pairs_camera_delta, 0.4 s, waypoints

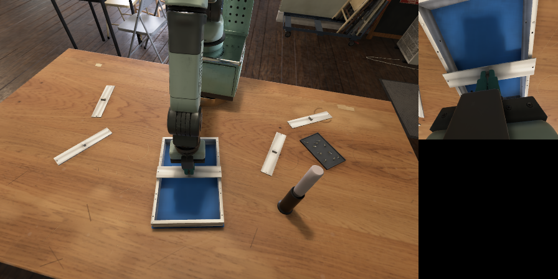R -64 94 664, -4 62 79, -100 0 -5, 7. Camera 651, 4 -61 -79

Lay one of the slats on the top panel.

position x=-1 y=+6 z=+8 grip=-6
